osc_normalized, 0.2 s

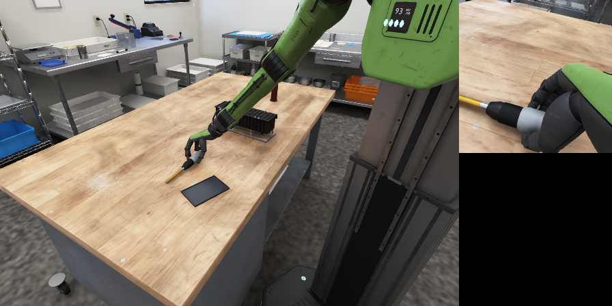R 223 -613 19, 37 17 -91, 44 -90 1, 28, tips 15 26 124, 24 70 125, 7 68 125, -10 43 56. Base. Camera 570 203 606, -45 -71 -54, -84 54 0

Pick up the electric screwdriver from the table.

[0.000, 0.000, 0.000, 0.000, 0.000, 0.000, 0.73, 0.000, 0.000, 0.000, 0.000, 0.000, 0.000, 0.000, 0.000, 0.000, 0.000, 0.000, 0.000, 0.000, 0.000, 0.000]
